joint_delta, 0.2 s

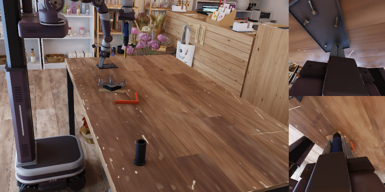R joints -16 32 22 77 1 47 -45, 508 -59 1097, 1 2 -100, 87 -50 0, 34. L joints 7 85 5 78 -17 24 -16, 420 262 779, -21 9 -97, -42 -91 1, 5. Torso joints 854. Base. Camera -26 -1707 1426, 35 84 -40, 93 -36 7

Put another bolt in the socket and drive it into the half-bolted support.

R501499499500502501497490 L516478518535517416470503 B500500500
